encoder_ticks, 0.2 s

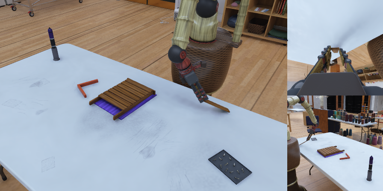R joints -11 16 50 86 35 51 30, 440 206 116, -35 38 -86, -73 -69 -1, 31. Torso joints 261. Base. Camera 1427 565 828, -66 -48 -58, -59 81 0
1922,2228,2618,3026,2444,2633,2391,31,261,0,0,2048

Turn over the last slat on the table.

1863,2204,2631,3065,2346,2465,2508,28,261,0,0,2048
